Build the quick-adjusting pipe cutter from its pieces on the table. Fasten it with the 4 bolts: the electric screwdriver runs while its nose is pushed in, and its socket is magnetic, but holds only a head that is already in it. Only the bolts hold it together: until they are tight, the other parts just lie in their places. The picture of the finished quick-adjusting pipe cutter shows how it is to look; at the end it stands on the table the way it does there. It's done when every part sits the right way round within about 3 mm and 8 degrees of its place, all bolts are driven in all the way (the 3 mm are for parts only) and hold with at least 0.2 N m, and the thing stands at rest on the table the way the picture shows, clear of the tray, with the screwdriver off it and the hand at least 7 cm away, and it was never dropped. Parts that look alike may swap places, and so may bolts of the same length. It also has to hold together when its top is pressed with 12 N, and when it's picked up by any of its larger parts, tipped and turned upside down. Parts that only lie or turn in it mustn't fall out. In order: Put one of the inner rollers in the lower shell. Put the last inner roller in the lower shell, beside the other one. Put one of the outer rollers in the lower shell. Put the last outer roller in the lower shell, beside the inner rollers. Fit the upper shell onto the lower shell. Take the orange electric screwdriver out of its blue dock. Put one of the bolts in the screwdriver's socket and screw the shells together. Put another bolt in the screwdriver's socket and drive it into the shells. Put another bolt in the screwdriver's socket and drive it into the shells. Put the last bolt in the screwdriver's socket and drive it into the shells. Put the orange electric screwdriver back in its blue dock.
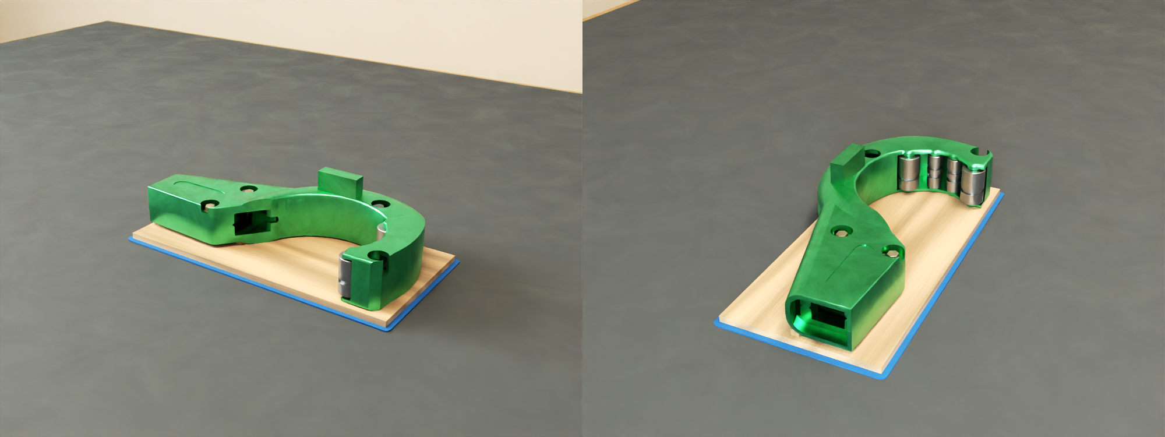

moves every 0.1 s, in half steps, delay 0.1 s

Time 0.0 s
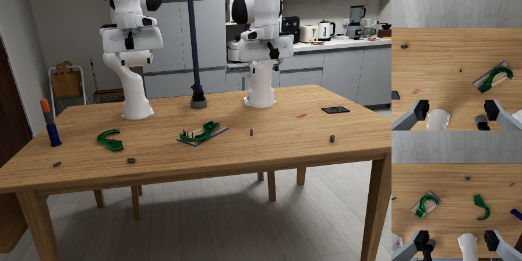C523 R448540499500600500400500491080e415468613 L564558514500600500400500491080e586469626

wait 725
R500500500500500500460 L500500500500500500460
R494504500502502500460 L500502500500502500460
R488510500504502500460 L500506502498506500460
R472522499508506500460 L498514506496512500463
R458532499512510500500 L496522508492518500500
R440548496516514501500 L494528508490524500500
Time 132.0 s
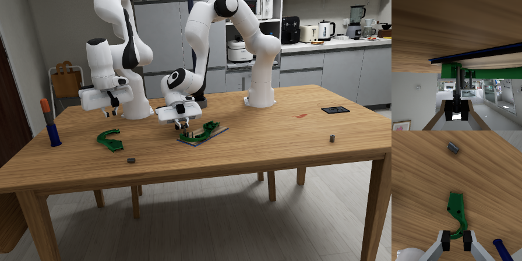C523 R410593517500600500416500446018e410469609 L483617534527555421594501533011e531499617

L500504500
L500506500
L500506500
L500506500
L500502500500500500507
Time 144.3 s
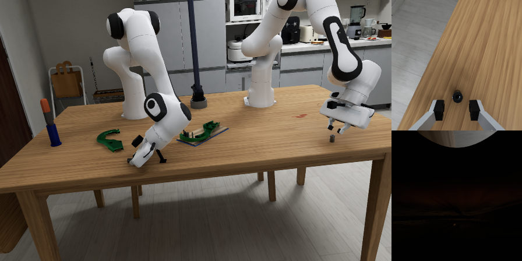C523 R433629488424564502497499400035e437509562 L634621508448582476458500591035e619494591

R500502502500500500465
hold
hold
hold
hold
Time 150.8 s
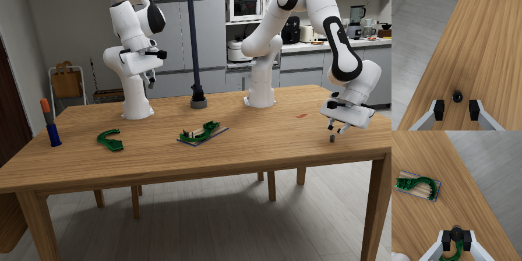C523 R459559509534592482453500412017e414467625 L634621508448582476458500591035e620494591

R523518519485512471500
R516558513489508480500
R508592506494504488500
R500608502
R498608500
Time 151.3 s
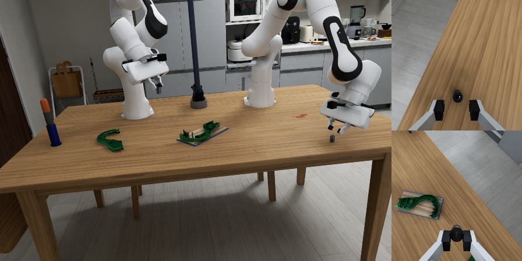C523 R463569512549582470447500415017e415467621 L634621508448582476458500591035e619494591

R500608498
R500610498 L500500500
R500606498
R498602500
R500592500
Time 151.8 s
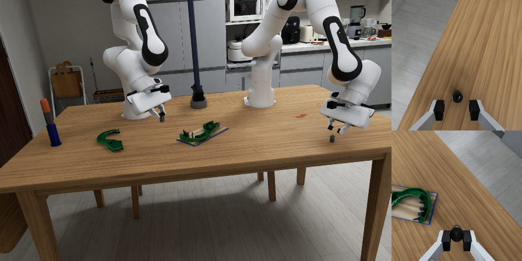C523 R463598512549582470447500415017e424474599 L634621508448582476458500591035e619494591

R500582502
R498568502
R498556502
R498546500
R500540502
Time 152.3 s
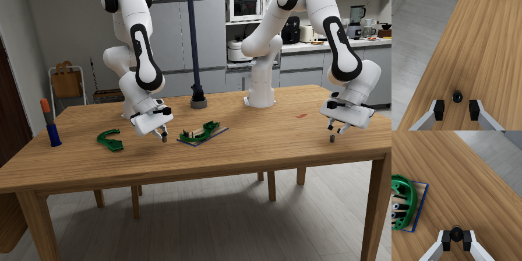C523 R462620512549582470447501415017e431485582 L634621508448582476458500591035e619494591

R500530500
R500518498
R500510498
R502506500
hold
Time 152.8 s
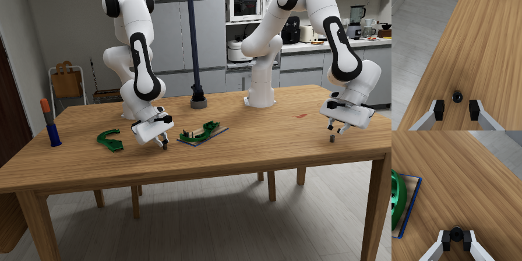C523 R462626512549582470447501415017e432488578 L634621508448582476458500591035e619494591

R500502500
hold
R500502500500500500515
R500500500500500500514
hold
hold
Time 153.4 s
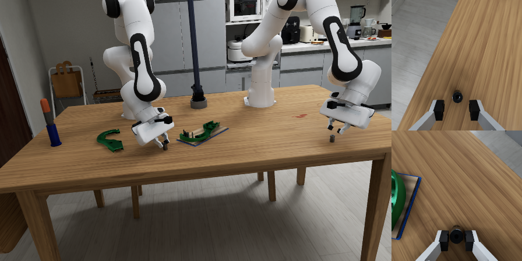C523 R463627512549582470447501415031e432488578 L634621508448582476458500591035e619494591

R502500500500500502500
R502500500502500504500
R500502502504500508500
R498502502508500514500
R500504502513500520500
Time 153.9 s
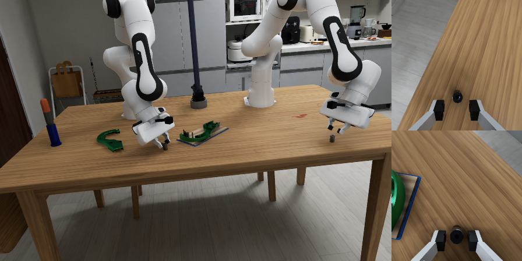C523 R462627512545585472447500415031e433488578 L634621508448582476458500591035e619494591

R500502500515500525500
R500502500515500527500
R502500500513500526500e537500521
R502500500513500526500
R502498500515500529500
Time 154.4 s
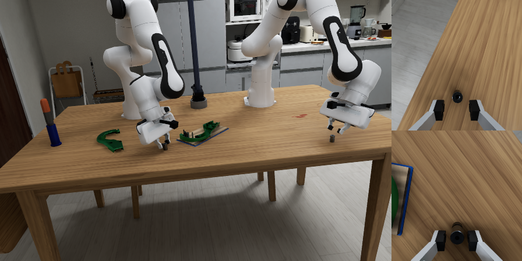C523 R463628513526596485447501415031e441489581 L634621508448582476458500591035e619494591

R500500500515500529500
R502500500513500526500
R498500500509500522500
R498500500507500516500
R498498500506500510500
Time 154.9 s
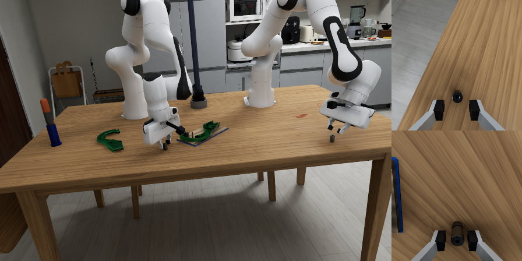C523 R462628513503600498447500415031e451491587 L634621508448582476458500591035e619494591

hold
R500500502500500502500
hold
hold
hold
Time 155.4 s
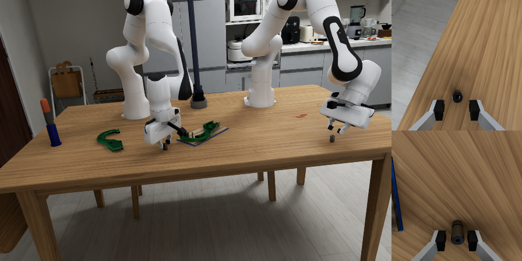C523 R462628513500600500447500415031e452491588 L634621508448582476458500591035e619494591

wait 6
R500500500500500500469
hold
hold
hold
hold
hold
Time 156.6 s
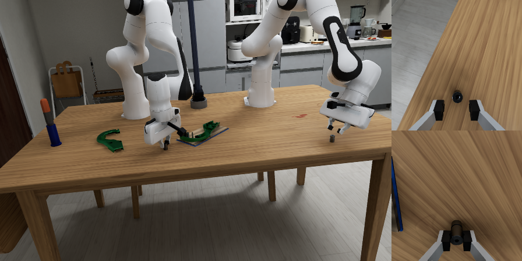C523 R462628513500600500447500415017e452491588 L634621508448582476458500591035e619494591

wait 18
R500494500
R500486500
R504470502500498500500e497484522
R510450504500496500500
R528438511500490500500
R553444532500478502500
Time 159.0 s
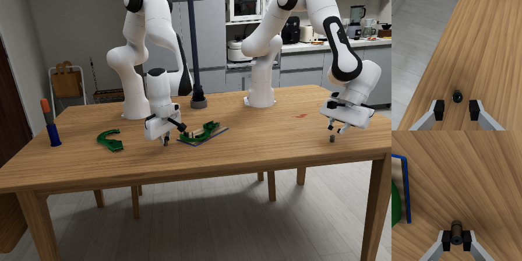C523 R464620513501600499448500414017e449485594 L634621508448582476458500591035e620494591

R578458549500468502500
R590466551500466500500
R583476547502468500500
R571484542500472500500
R553500536500478498500
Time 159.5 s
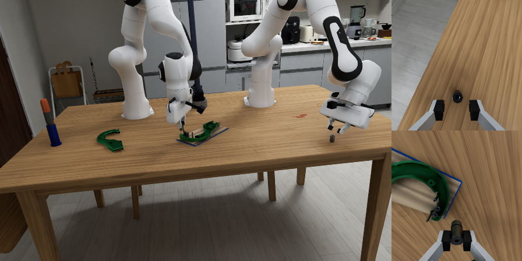C523 R484610525500600499474499403017e448480603 L634621508448582476458500591035e619494591

R535518525500486498500
R518530513502492500500
R508528504e522516495
R502516500
hold
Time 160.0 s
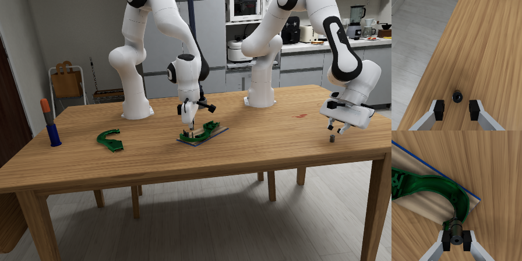C523 R491615530500600500484500401017e452483603 L634621508448582476458500591035e619494591

hold
R500500500
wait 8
R500502500
R498502502498500498500
R498504502
R498504500
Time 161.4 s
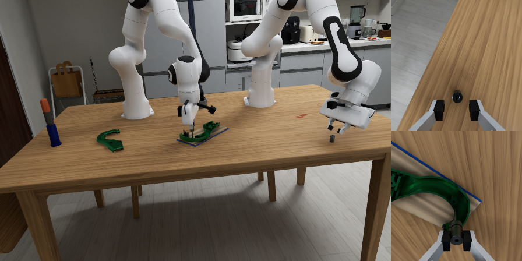C523 R491616530501600499484499401017e452483603 L634621508448582476458500591035e619494591

R500506498
R500506498
R500506500
R500504500
R500506500
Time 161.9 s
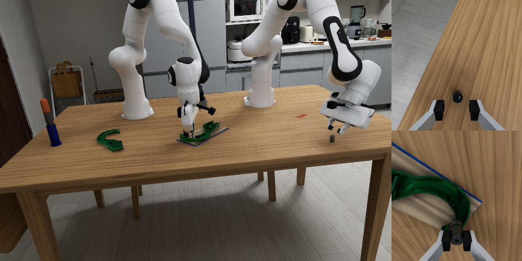C523 R491617530501600499483499401017e453484602 L634621508448582476458500591035e619494591

R500508498
R500510498
R500514498
R500518498
R498522498
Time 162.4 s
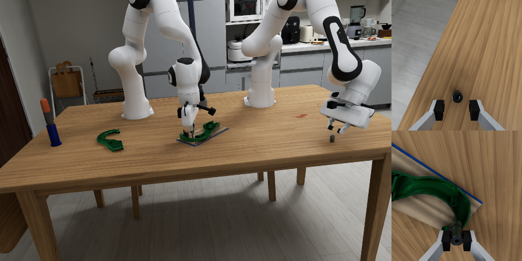C523 R491618530501600499483500401017e453484602 L634621508448582476458500591035e619494591

R500500500500500500500
R498498500
R498500500
hold
hold
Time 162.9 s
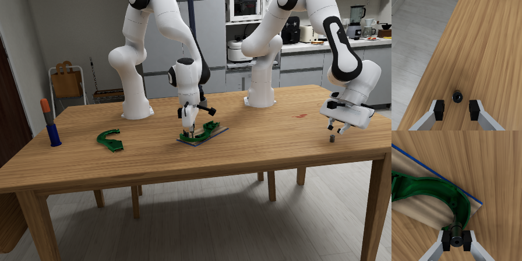C523 R491618530501600499484500401017e453485601 L634621508448582476458500591035e619494591

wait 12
R498500498
R498498498
R498496498
R500496500498500494500
R502496500496500488500
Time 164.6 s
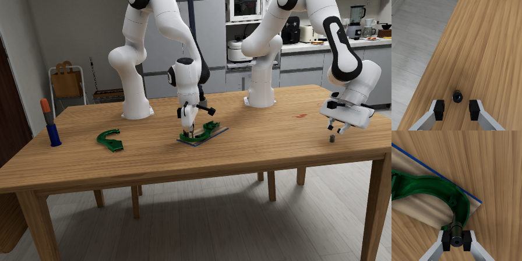C523 R491617529503600499484500401017e453484601 L634621508448582476458500591035e619494591

R500500500
R500504500
R502506500
R500506500
R500506500
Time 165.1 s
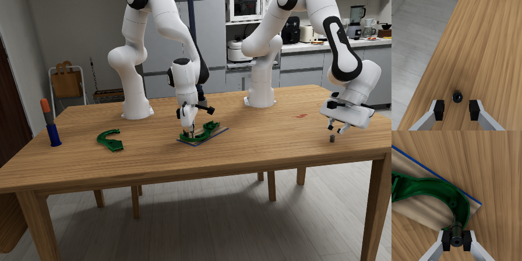C523 R491618529507600498483499401017e452484600 L634621508448582476458500591035e619494591

R500508500
R502510498
R502512498
R500500500
hold
hold
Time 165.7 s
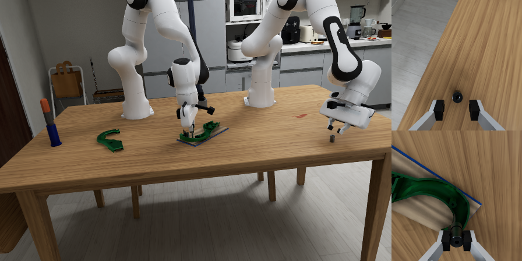C523 R491618529507600498483499401017e452484600 L634621508448582476458500591035e619494591

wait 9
R502498498
R502496498
R500496500
R500496502500500498500
R500500502
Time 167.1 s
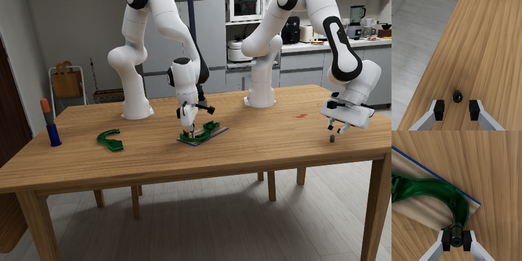C523 R491617529507600498483499401017e451484600 L634621508448582476458500591035e619494591

R500504500
hold
R500504500
R500504500
R500508500
hold
R500510498
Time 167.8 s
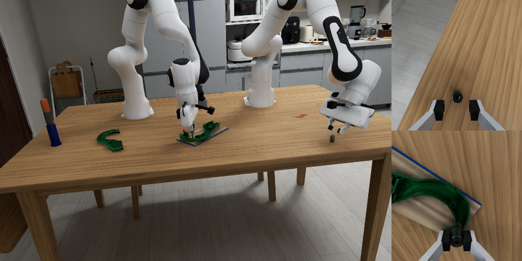C523 R491618529507600498483500401017e451484600 L634621508448582476458500591035e619494591

R500512498
R500500500
hold
hold
hold
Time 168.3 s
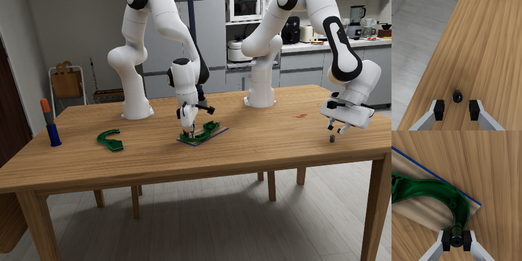C523 R491618529507600498483499401017e451484600 L634621508448582476458500591035e619494591

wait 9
R498498500
R498496500
hold
R500498500500500498500
R502500500
R502502498
